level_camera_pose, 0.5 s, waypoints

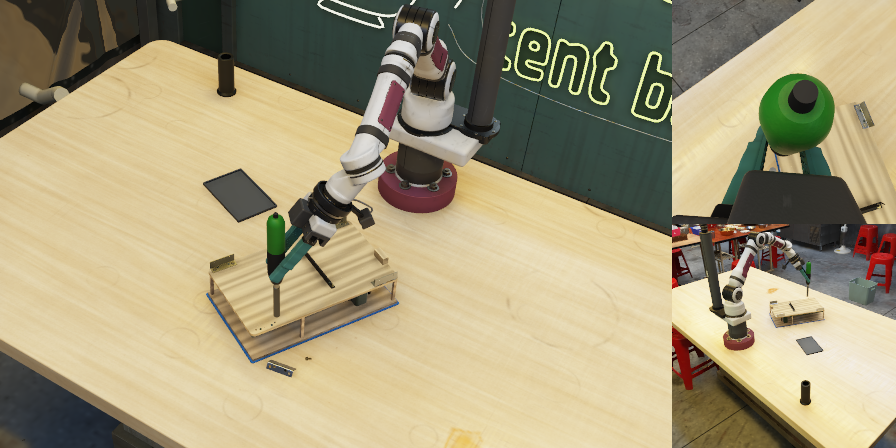R -42 1096 1129, -54 83 -12, -20 1 98, 30. Camera 1301, 4 66 75, 100 -5 0
R490774532446583488480501598030

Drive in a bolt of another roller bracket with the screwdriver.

R494770535446583488479501598000
